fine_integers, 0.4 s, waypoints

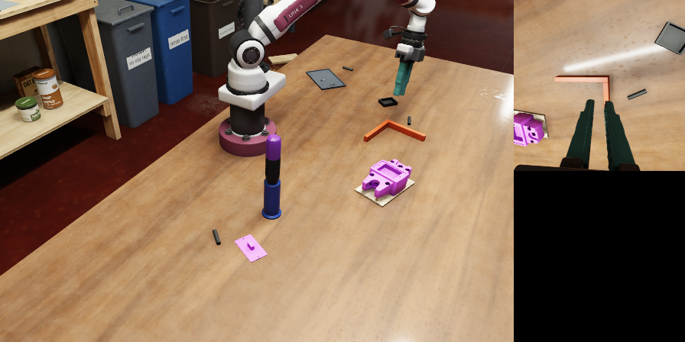R 341 311 882, 1 -24 -97, 35 91 -22, 14. Camera 630 -968 1528, -42 68 -61, 85 53 0
34079,31145,88178,5400,30196,-3701,1414

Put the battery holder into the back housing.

28615,43371,84132,10345,29518,-297,1414
